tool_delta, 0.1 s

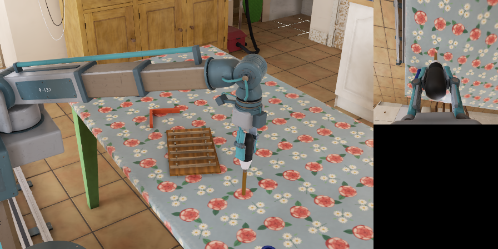R 147 645 982, 0 100 0, 70 0 72, 36. Base. Camera 914, -1 50 87, 100 2 0

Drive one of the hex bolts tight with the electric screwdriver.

R555535513500500500484
